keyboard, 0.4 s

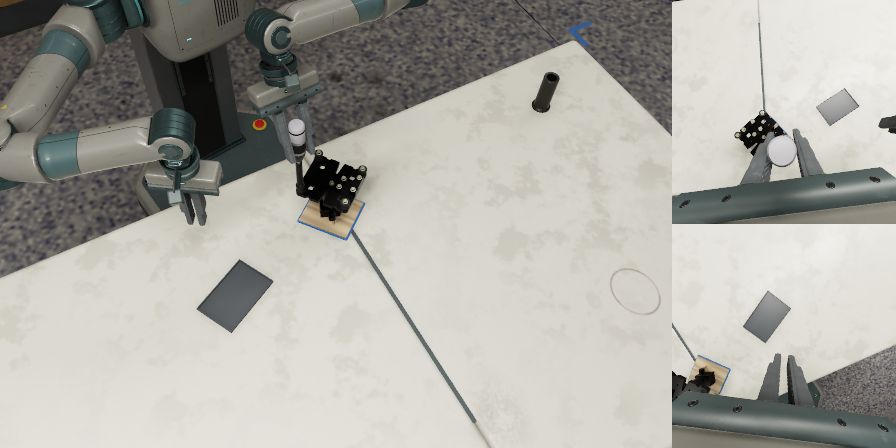R -261 1163 737, 0 100 0, -99 0 10, 12. L -57 1099 853, 18 94 -29, -86 1 -51, 33. Base. Camera 2128, 1 85 53, 100 -1 0

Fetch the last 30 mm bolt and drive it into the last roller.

L> f1 w1 x15
